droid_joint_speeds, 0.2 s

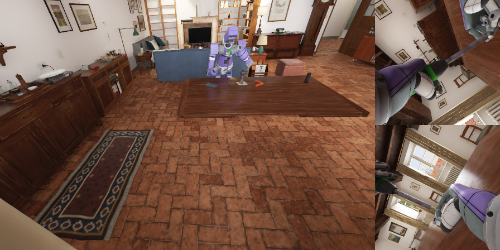R joints 42 11 -11 115 41 -28 75, 582 -43 952, 40 90 16, 92 -40 -5, 0, tips 18 40 106, 19 52 108, 7 44 64, -11 42 57. L joints 98 15 -40 105 39 -59 -67, 642 -58 1124, 99 -11 -13, 12 99 9, 0, tips 14 -39 123, 18 -47 124, 7 -40 76, -10 -39 73. Torso joints 323. Base. Camera 2536 -363 1571, -80 -9 -59, -7 100 -5

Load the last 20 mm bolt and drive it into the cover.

[0.05, 0.08, -0.05, 0.03, -0.10, 0.03, 0.16, 1.00, 0.000, 0.000, 0.000, 0.000, 0.000, 0.000, 0.000, 0.000, 0.000, 0.000, 0.000, 0.000, 0.00, 0.00, 0.00, 0.00, 0.00, 0.00, 0.00, 1.00, 0.000, 0.000, 0.000, 0.000, 0.000, 0.000, 0.000, 0.000, 0.000, 0.000, 0.000, 0.000, 0.001, 0.000, 0.000, 0.00]
